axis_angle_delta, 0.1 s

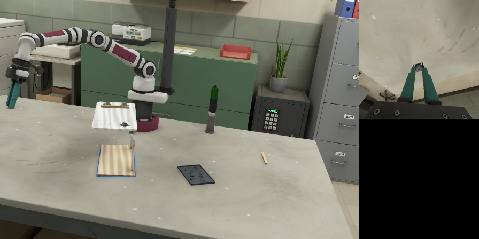R 483 -386 191, 23 -18 -96, 57 82 -1, 17. Camera 1778 473 669, -94 -15 -32, -19 98 9

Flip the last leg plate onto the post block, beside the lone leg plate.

position: 3.2 3.6 2.0; rotation: -0.19 -0.92 -0.34 2.2; gripper: 1.0
